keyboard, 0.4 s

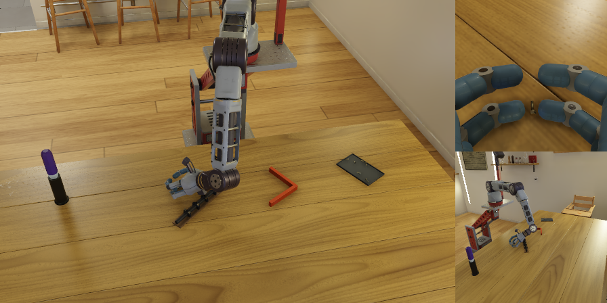R -184 1104 1137, -71 53 46, 55 1 84, 12, tips 18 -14 131, 18 14 130, -18 14 131, -18 -14 131. Base. Camera 1125, 0 64 76, 100 -1 0

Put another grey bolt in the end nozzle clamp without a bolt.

> f2 x1
